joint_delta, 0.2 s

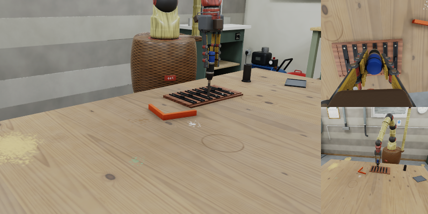R joints -7 13 32 94 2 38 -21, 582 79 161, 4 3 -100, 44 -90 -1, 31. Torso joints 213. Base. Camera 1772 -334 389, -93 17 -32, 17 98 2

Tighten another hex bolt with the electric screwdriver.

R500503502499501496498469
